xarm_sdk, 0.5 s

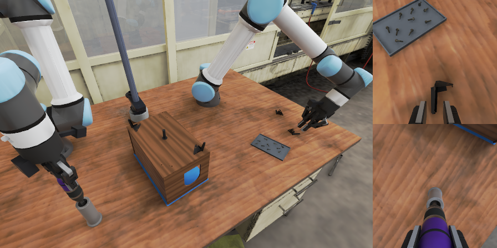R 464 -315 989, 0 0 -100, 87 50 0, 34. L 543 633 816, -20 -49 -85, -93 38 1, 21. Camera 861 -183 1394, -67 38 -64, 50 87 -2
right.set_servo_cartesian([463.5, -314.8, 989.1, 180.0, -0.1, 120.0])
right.set_gripper_position(334)
left.set_servo_cartesian([542.8, 632.6, 816.3, 179.6, -31.9, -111.9])
left.set_gripper_position(204)

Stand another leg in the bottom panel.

right.set_servo_cartesian([463.6, -314.7, 990.0, 179.9, -0.1, 120.0])
right.set_gripper_position(237)
left.set_servo_cartesian([542.5, 629.9, 792.0, 180.2, -33.3, -112.7])
